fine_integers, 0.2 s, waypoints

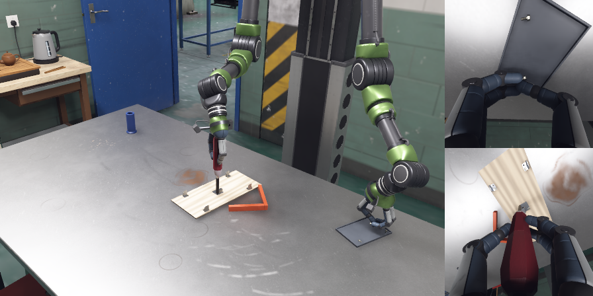R 494 -21 162, 0 -1 -100, -50 -87 1, 19, tips 0 -18 145, 12 18 146, -12 17 145. L 293 463 26, -9 0 -100, -5 -100 1, 0, tips 0 5 128, 12 -4 130, -12 -3 130. Base. Camera 1408 800 836, -67 -59 -46, -67 75 2
49398,-2081,16241,30302,-8039,57,1884,0,-1833,14471,1152,1819,14585,-1151,1704,14547,29327,46326,2560,31325,-778,-1453,0,0,477,12766,1152,-373,13001,-1152,-303,12993,0,0,0

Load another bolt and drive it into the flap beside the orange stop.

49214,-1848,16276,30298,-8039,59,386,0,29,13731,1151,47,13812,-1151,159,13863,29309,46323,2573,31326,-777,-1449,0,0,279,12634,1151,-123,12893,-1151,-107,12856,-9,-19,-2
